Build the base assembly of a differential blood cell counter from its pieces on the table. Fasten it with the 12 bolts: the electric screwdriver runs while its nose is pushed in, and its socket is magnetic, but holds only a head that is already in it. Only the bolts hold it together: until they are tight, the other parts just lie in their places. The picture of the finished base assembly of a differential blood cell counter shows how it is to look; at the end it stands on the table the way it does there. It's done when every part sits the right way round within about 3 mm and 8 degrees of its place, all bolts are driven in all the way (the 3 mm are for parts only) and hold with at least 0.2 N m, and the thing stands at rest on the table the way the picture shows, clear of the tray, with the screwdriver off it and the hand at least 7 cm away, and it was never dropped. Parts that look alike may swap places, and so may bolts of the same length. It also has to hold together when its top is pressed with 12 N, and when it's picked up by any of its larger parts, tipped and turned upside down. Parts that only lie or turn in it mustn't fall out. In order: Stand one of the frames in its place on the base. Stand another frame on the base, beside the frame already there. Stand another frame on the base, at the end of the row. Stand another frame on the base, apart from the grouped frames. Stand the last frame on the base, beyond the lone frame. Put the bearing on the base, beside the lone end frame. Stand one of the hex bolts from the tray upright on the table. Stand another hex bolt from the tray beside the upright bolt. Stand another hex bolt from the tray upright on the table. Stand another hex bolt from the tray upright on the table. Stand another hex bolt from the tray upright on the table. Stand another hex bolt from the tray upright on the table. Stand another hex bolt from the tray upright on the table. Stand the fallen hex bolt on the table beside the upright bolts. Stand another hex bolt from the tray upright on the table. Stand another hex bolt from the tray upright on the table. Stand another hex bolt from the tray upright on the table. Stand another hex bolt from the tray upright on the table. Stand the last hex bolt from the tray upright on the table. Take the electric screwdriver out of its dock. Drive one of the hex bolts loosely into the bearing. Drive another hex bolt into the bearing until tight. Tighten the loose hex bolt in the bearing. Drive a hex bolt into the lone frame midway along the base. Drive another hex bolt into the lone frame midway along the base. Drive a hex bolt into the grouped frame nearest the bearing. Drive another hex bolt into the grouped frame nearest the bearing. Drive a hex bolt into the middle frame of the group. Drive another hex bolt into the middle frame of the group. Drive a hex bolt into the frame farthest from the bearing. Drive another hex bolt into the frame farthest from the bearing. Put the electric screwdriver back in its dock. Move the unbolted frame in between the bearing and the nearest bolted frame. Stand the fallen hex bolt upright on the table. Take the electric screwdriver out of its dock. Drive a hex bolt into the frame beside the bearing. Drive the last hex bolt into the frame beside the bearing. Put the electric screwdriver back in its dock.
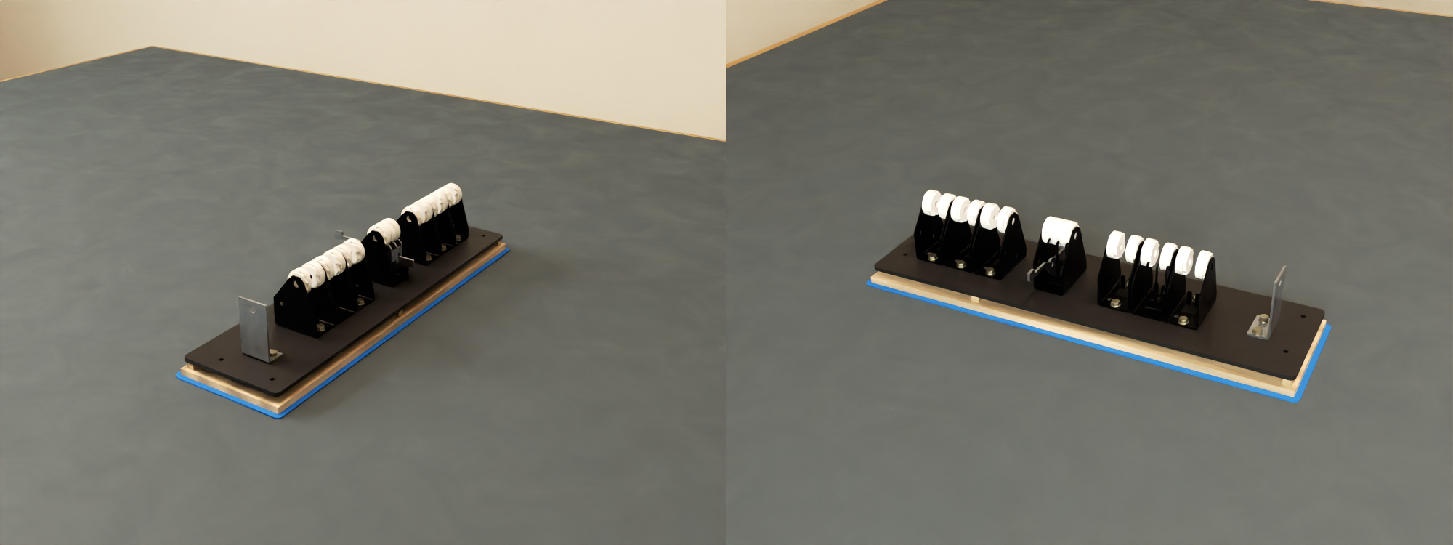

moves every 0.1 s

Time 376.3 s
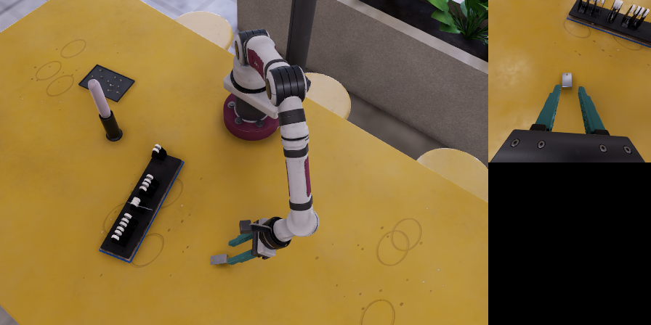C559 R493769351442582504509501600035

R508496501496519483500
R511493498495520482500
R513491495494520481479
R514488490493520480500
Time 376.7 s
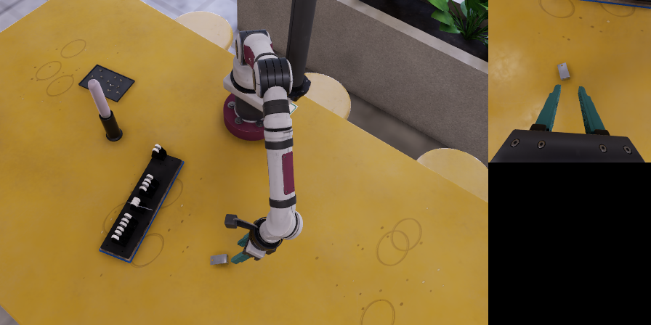C559 R497766349467594510537503593028

R514486486492519480500
R513483482491518480500
R512481481491516481500
R509484485493512486500
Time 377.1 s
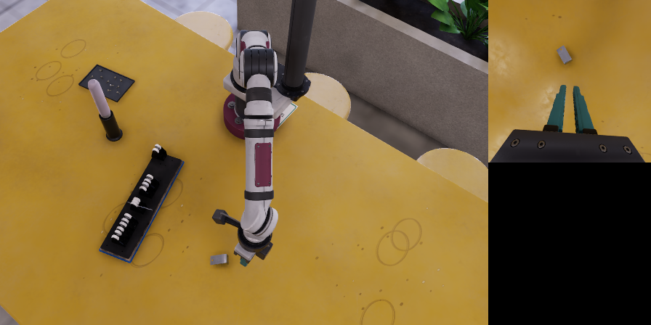C559 R503759342495600503559500581014

R505488489495508491500
R502494494
hold
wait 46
R500500500500500500521
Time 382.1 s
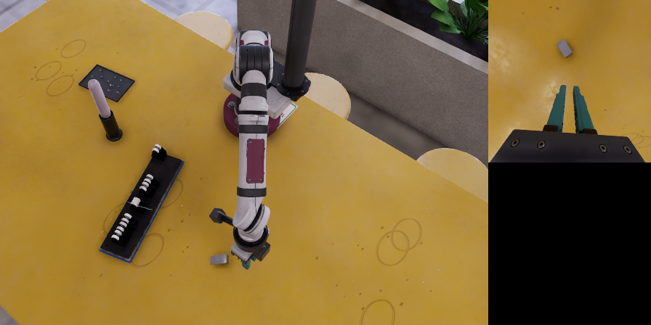C559 R504756340501600500562499578014

R498505506502496504500
R494512514506491510500
R491518519508486515500
R488519520509483519500
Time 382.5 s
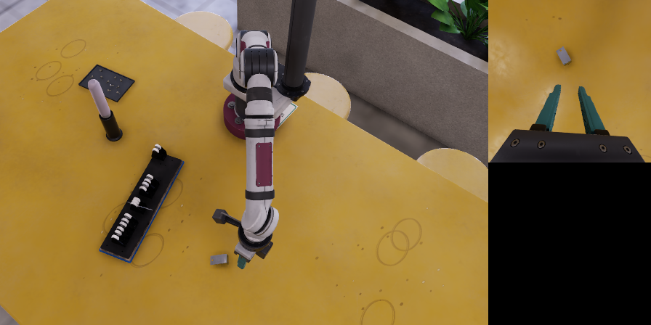C559 R502761345489599506553501585035

R486516518509481521500
R486512514508480522500
R487508508507479521500
R490507504506478521500
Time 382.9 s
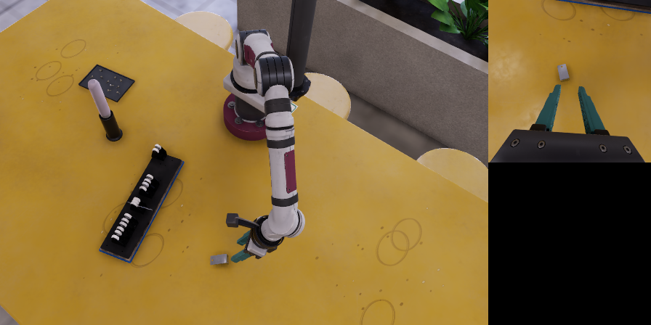C559 R496766351458590509527503596035

R492505499505479520500
R493504496504481517500
R494504495502486512500
R495504497501492507500
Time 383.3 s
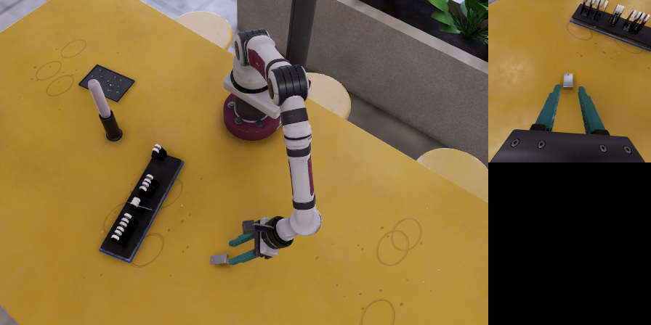C559 R493768350437578500501501600035

R497503499
hold
hold
hold
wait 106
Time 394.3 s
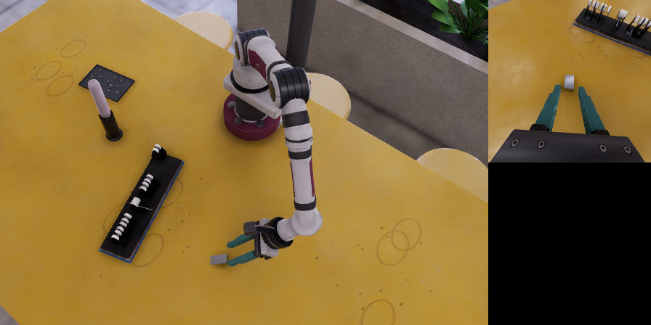C559 R492769349435576499498500600035

R500499500499503498500
R500496501496509495500
R500494501494516492500
R500492501493521490500
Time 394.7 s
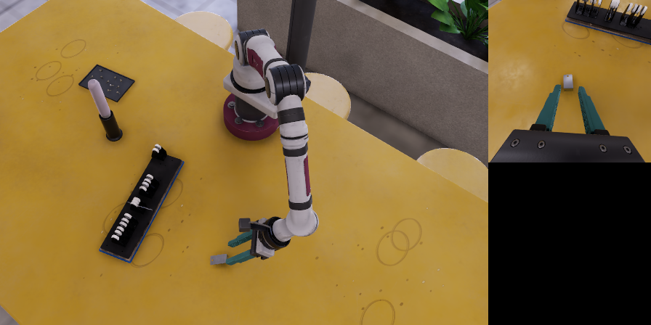C559 R492767350442581503514506599035

R501491500492524489500
R502491498491525488500
R503492494491524488479
R503492492491524488500
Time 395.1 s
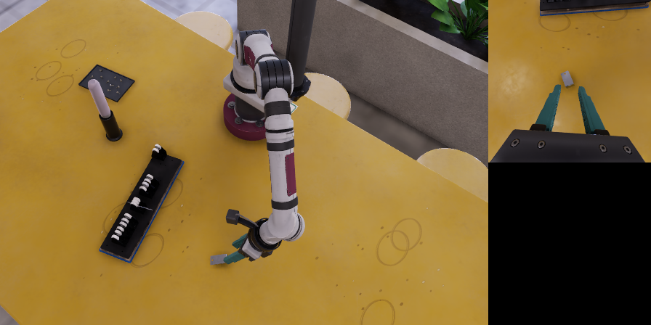C559 R493764348458590510548512587035

R504492491492524487500
R505491490492524487500
R506491487491523487500
R506491484491523487500
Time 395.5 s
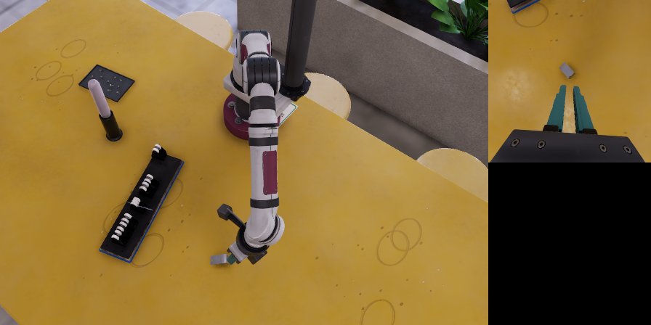C559 R495760343479597509576510564014

R506492483491522486500
R506492482491521486500
R504493484492518489500
R502494488495513492500
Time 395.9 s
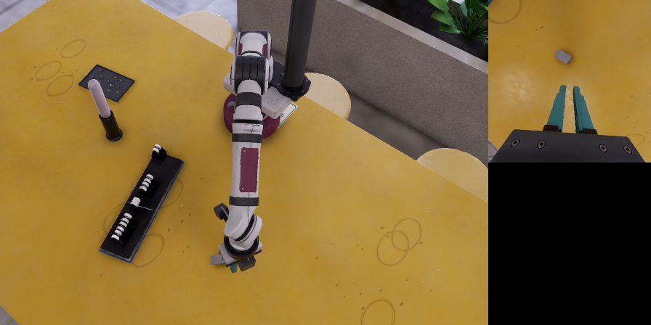C559 R497757337497600501592502540014

R501496493497507495500
hold
hold
hold
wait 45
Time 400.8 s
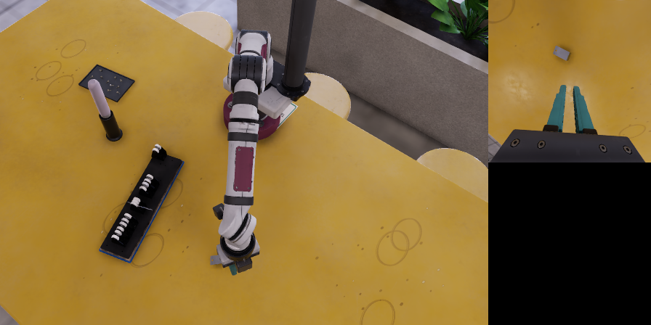C559 R498756336501600500593499536014

R500501501501498501521
R500506507503493505500
R499512513505486509500
R497515517507481512500
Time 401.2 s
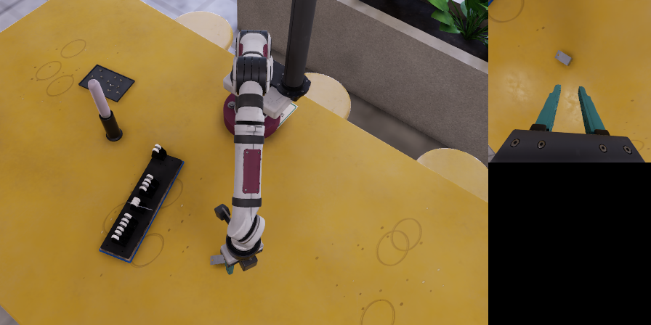C559 R497759339492600504587505549035

R496515518509477513500
R495513517510476514500
R495512515510475514500
R495510513509475514500
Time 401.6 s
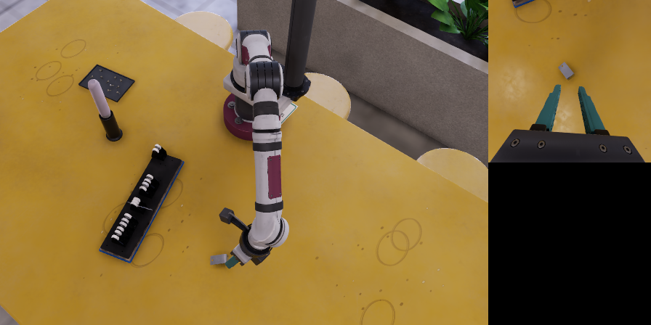C559 R495765346470595511564511576035

R495508511509475513500
R496505509509475513500
R497504507509475513500
R498503505509475513500
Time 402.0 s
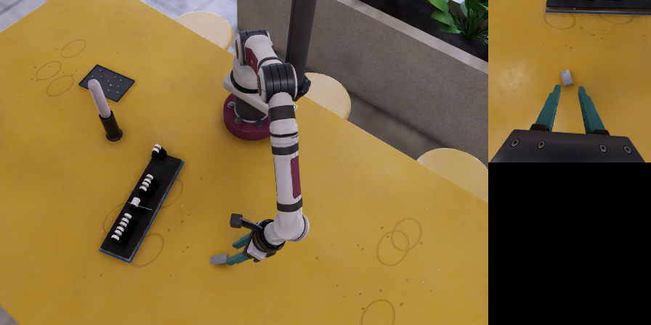C559 R493767349450586508531509595035

R499503502509476513500
R499503500508478512500
R499503498507481510500
R498503499505488506500
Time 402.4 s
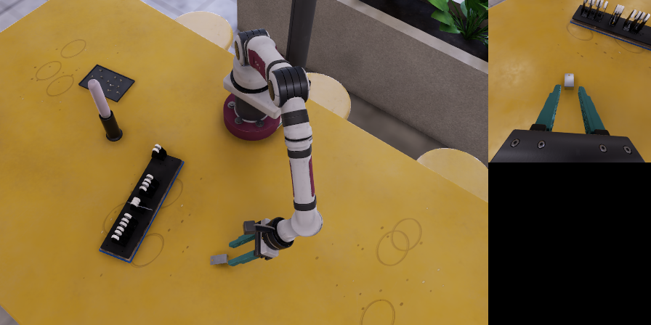C559 R493768349436577500501501600035

R498503500502494503500
R498502501
hold
R500500500
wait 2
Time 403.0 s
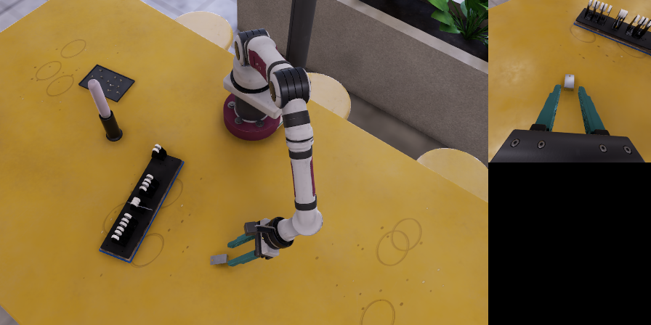C559 R492769349435576499498500600035

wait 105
R501500501500504496500
R502499503499510492500
R504497503497516487500
R507496502496519484500
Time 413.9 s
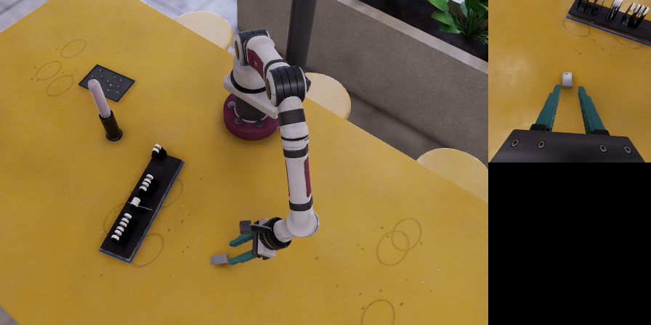C559 R493768350443582505510501599035

R511494499495520481500
R513492496494520481479
R513488491493520480500
R514486488492520480500
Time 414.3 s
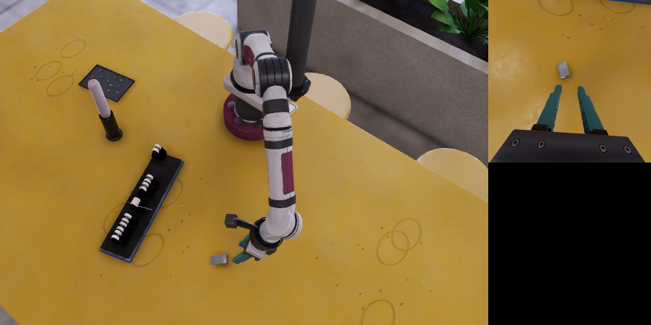C559 R498765349469595510538503592025

R514483484492518480500
R514480482492517481500
R511481484493513485500
R507487488494509490500
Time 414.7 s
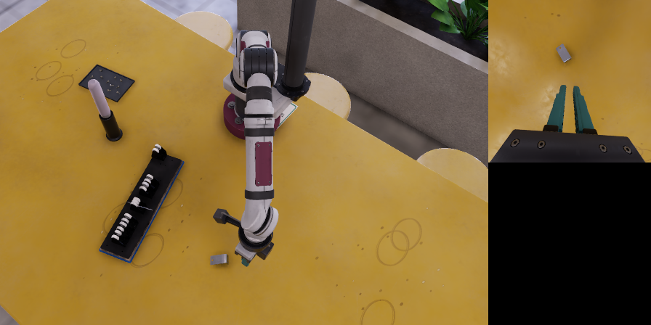C559 R504758342496600503559500581014

R503494493497504494500
R501498497
hold
hold
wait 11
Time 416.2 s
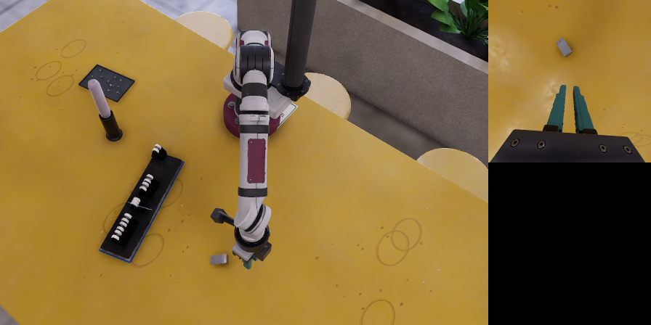C559 R505756340501600500562499578014

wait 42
R498503503501499502521
R495509509504494508500
R492515516507488514500
R490518519509484518500
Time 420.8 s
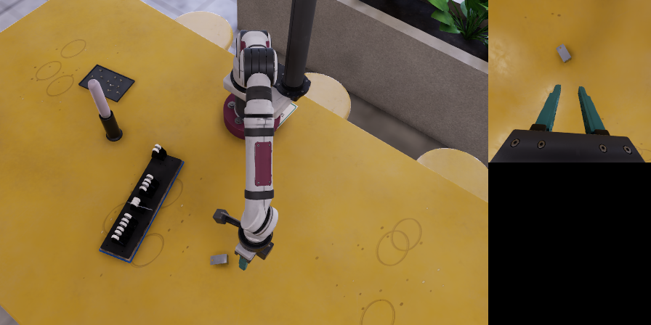C559 R503759344491599505555501583035

R488517518509481520500
R487515515508480521500
R487511511507479521500
R488508507506479521500
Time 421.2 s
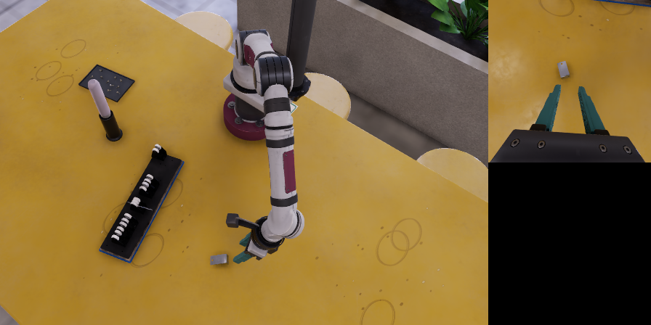C559 R497766350461592509530503595035

R490505503505479520500
R492504498504480518500
R493504496503483515500
R495505497502489509500
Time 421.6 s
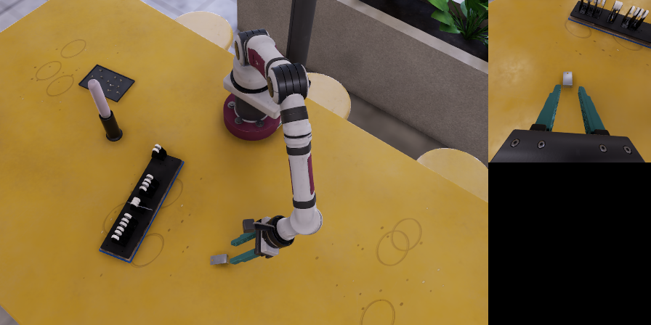C559 R494768350438578500502501600035

R497505499501495504500
hold
hold
hold
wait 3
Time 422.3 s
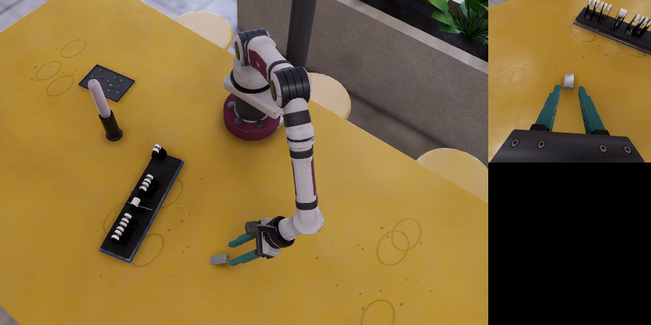C559 R493769350435576498498500600035

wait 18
R498504499
R494510498
R491513498500500499500
R491512498
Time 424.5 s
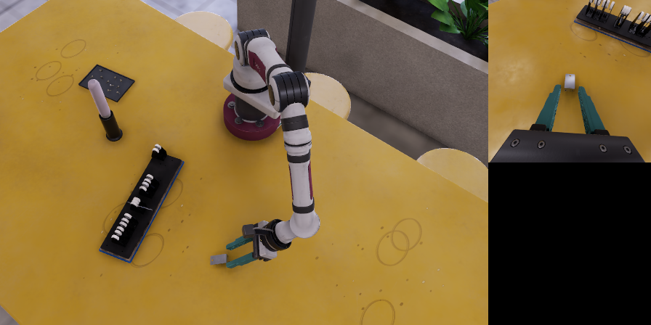C559 R491772349436576499498500600035

R493509499
hold
hold
hold
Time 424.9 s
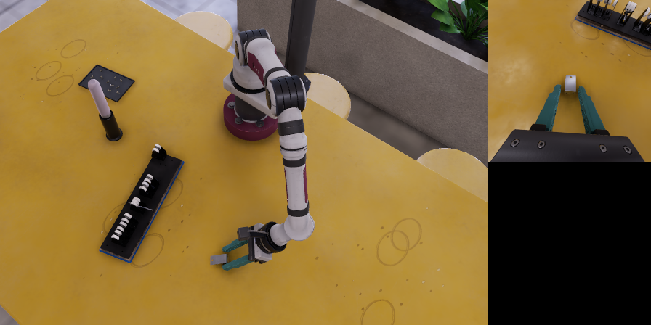C559 R489774349436577498498500600035

R500500500500499500465
hold
hold
hold
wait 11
